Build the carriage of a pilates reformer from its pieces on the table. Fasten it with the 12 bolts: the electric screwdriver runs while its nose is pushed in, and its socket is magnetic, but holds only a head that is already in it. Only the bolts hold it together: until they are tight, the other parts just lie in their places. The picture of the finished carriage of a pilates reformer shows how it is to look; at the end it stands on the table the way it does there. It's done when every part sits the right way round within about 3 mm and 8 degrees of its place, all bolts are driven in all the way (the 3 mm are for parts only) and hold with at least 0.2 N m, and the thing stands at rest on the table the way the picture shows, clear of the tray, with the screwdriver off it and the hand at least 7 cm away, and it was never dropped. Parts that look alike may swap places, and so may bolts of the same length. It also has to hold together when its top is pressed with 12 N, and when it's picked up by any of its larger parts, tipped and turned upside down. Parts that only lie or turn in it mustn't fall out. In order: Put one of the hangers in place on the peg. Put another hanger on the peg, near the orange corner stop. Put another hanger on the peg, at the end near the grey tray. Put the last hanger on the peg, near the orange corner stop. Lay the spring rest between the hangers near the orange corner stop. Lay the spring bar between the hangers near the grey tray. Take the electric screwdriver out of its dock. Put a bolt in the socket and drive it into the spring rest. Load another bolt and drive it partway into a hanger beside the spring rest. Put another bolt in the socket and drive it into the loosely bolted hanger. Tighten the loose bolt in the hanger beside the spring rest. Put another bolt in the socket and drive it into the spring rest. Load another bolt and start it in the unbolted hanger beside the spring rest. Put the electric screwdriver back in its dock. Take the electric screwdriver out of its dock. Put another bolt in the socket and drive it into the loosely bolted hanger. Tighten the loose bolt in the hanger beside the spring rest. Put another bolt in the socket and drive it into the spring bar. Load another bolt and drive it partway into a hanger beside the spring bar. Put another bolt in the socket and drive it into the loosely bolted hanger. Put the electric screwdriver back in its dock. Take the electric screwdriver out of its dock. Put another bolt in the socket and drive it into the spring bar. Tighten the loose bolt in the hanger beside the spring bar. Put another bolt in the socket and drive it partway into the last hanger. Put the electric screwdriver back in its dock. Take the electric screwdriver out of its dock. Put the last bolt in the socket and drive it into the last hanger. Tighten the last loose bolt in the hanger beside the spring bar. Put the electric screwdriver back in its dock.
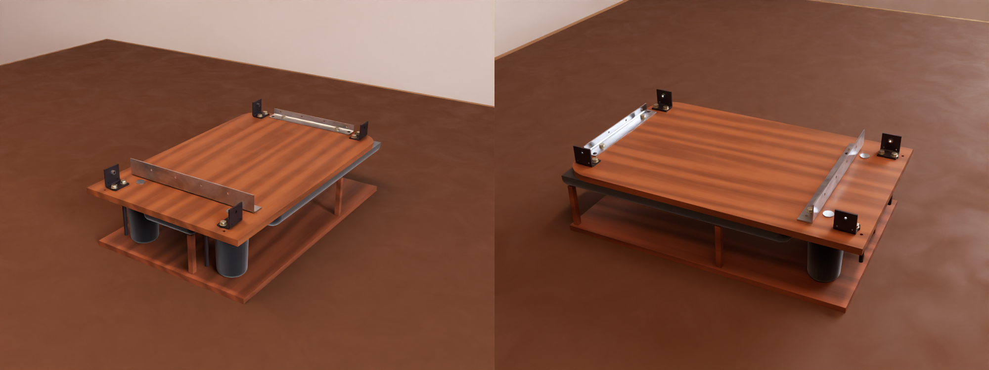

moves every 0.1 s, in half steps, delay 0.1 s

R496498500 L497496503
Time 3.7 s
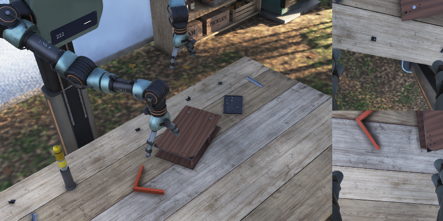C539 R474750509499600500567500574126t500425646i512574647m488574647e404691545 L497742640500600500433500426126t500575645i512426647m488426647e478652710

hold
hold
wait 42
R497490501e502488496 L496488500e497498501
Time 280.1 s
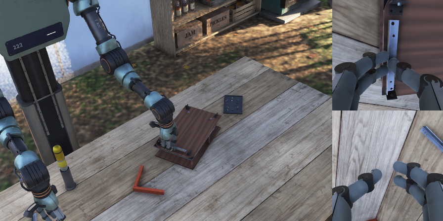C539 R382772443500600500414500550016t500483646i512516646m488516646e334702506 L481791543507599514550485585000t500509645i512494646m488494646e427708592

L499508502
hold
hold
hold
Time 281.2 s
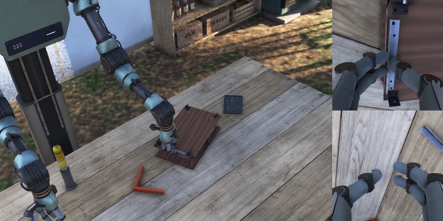C539 R382772443500600500414500550016t500483646i512516646m488516646e334702506 L481792543507599514550485585000t500509645i512494646m488494646e428708592

Lt500502500i500498500m500498500
Lt500503500i500497500m500497500
L498500504t500504500i500496500m500496500
Lt500507500i500493500m500492500
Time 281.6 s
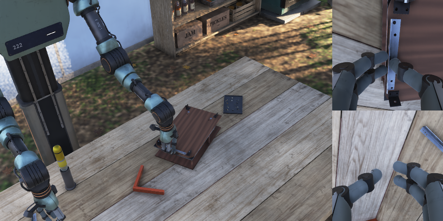C539 R382772443500600500414500550016t500483646i512516646m488516646e334702506 L481793542507599513550485585003t500512645i512491646m488491646e427708592

Lt500508501i500493501
Lm500495501
Lt500501500
hold
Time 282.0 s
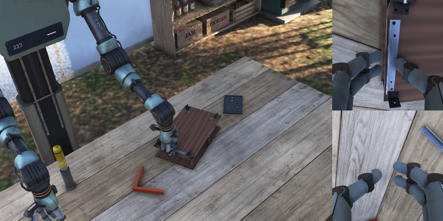C539 R382772443500600500414500550016t500483646i512516646m488516646e334702506 L481793543507599513550485585016t500517646i512484647m488484647e427708592

hold
Lt500499500
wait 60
R490498504500494500500t500492500i500508500m500508500 L497492501
R474498506500482500500t500483500i500517500m500517500 L497480501
R453502509500468500500 L497466503
R433510509500454500500 L498454504
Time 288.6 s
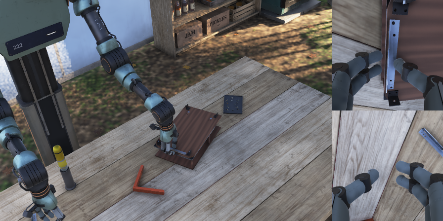C539 R379772444500600500409500542037t500472646i512526647m488526647e329706508 L481790543507599513550485586016t500517646i512484647m488484647e426709593

R422518511500444500500 L498456504
R417522513500438500500 L500464500
R417522513501440498500 L498478499
R421524513501442498500
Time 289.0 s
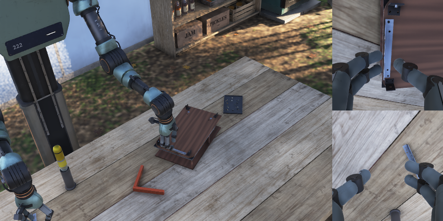C539 R362776447500600500400500501049t500466646i512533646m488533646e314712513 L481782543508599513550485586016t500517646i512484647m488484647e425710595

R435524512500450500500
R455520510500466500500
R475512507500482500500
hold
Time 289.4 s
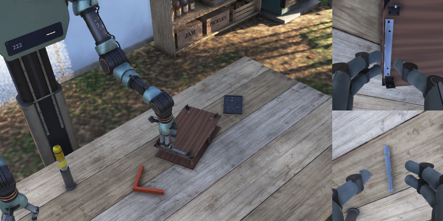C539 R349781449501600500405501469050t500466646i512533646m488533646e305714515 L481782543507599513550485586016t500517646i512484647m488484647e425710595

R497498501
hold
hold
hold
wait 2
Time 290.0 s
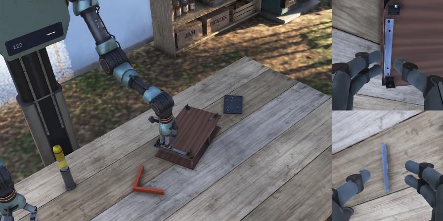C539 R349782449501600500405501468050t500466646i512533646m488533646e305714515 L481782543507599513550485586016t500517646i512484647m488484647e425710595

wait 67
R498500504t500505500i500496500m500496500
R497510512t500512500i500488500m500488500
R493524521t500513500i500488500m500488500
R490534528t500508500i500488500m500488500
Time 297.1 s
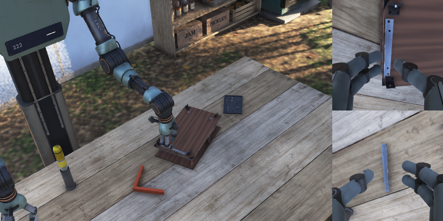C539 R348785451501600500405501468031t500476646i512524647m488524647e304715517 L481782543507599513550485586016t500517646i512484647m488484647e425710595

R491538531t500506500i500495500m500495500
R491540531t500502500i500499500m500499500
R491542531500498500500t500506498i500498499m500498499
R492542529t500508497i500495498m500495498
